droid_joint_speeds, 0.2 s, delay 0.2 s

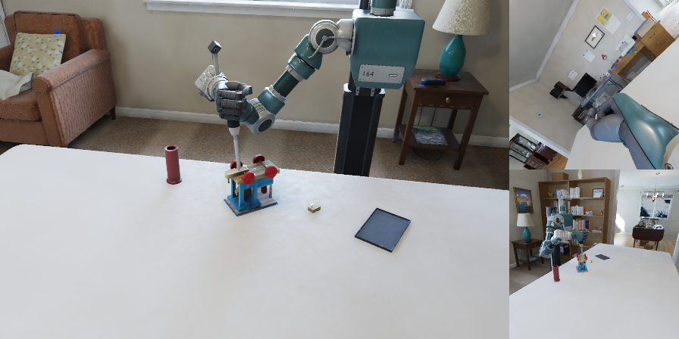R joints 8 35 32 107 96 -61 46, 519 -320 322, 34 94 2, 94 -34 3, 0, tips 35 65 102, 20 41 65, 5 39 66, -10 35 65, -22 30 63. Torso joints 634. Base. Camera 1397 -190 662, -85 -13 -51, -15 99 1

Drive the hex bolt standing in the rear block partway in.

[0.00, 0.00, 0.00, -0.01, 0.00, 0.00, -0.01, 1.00, 0.000, 0.000, 0.000, 0.000, 0.000, 0.000, 0.000, 0.000, 0.000, 0.000, 0.000, 0.000, 0.000, 0.000, 0.000, 0.000, 0.000, 0.000, 0.00]
